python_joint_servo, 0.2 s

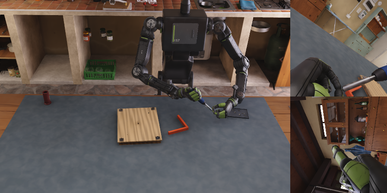R joints 29 16 -62 83 58 39 90, 505 65 290, 13 74 66, 99 -13 -6, 0, tips 65 95 80, 22 44 71, 5 43 73, -11 41 73, -29 44 71. L joints 8 39 -29 81 138 -33 -22, 476 155 92, 4 -98 -20, -100 -5 2, 0, tips 18 -40 106, 19 -53 108, 6 -43 72, -10 -41 64, -21 -40 57. Torso joints 469. Base. Camera 1916 -252 1201, -82 0 -57, 0 100 1
right.servo_j([0.502, 0.273, -1.082, 1.451, 1.018, 0.678, 1.577])
right.gripper.move(0.000)
right.move_thumb(0.065, 0.095, 0.080)
right.move_index(0.022, 0.044, 0.071)
right.move_middle(0.005, 0.043, 0.073)
right.move_ring(-0.011, 0.041, 0.073)
right.move_little(-0.029, 0.044, 0.071)
left.servo_j([0.142, 0.674, -0.500, 1.419, 2.405, -0.573, -0.386])
left.gripper.move(0.000)
left.move_thumb(0.018, -0.040, 0.106)
left.move_index(0.019, -0.053, 0.108)
left.move_middle(0.006, -0.043, 0.072)
left.move_ring(-0.010, -0.041, 0.064)
left.move_little(-0.021, -0.040, 0.057)
torso.move(0.469)
base.move(0.000, 0.000, 0.000)

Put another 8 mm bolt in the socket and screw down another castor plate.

right.servo_j([0.502, 0.273, -1.081, 1.451, 1.020, 0.675, 1.576])
right.move_thumb(0.064, 0.095, 0.079)
right.move_index(0.022, 0.044, 0.067)
right.move_middle(0.005, 0.043, 0.068)
right.move_ring(-0.012, 0.041, 0.068)
right.move_little(-0.029, 0.044, 0.069)
left.servo_j([0.149, 0.677, -0.518, 1.408, 2.438, -0.566, -0.418])
left.move_thumb(0.018, -0.041, 0.105)
left.move_index(0.019, -0.053, 0.107)
left.move_middle(0.006, -0.043, 0.071)
left.move_little(-0.022, -0.040, 0.058)
